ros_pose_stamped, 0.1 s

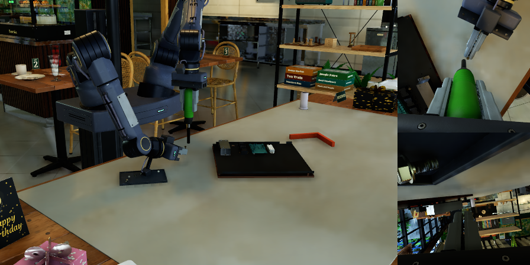R 439 -82 43, -3 94 -34, -100 -1 6, 2. L 448 -61 198, -1 -1 -100, -94 -33 1, 31. Base. Camera 1395 -1073 546, -63 71 -30, 75 67 1
right_pose: {position: {x: 0.4390, y: -0.0821, z: 0.0435}, orientation: {x: -0.567, y: 0.589, z: 0.426, w: 0.387}}
right_gripper: {position: 0.0016}
left_pose: {position: {x: 0.4480, y: -0.0607, z: 0.1982}, orientation: {x: 0.815, y: -0.580, z: 0.000, w: 0.006}}
left_gripper: {position: 0.0312}
base: {forward: 0.0000, left: 0.0000, turn_left: 0.000}

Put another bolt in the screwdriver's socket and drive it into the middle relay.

right_pose: {position: {x: 0.4388, y: -0.0759, z: 0.0447}, orientation: {x: -0.566, y: 0.590, z: 0.426, w: 0.388}}
right_gripper: {position: 0.0001}
left_pose: {position: {x: 0.4481, y: -0.0608, z: 0.1991}, orientation: {x: 0.815, y: -0.580, z: 0.000, w: 0.006}}
left_gripper: {position: 0.0004}
base: {forward: -0.0001, left: -0.0001, turn_left: 0.000}
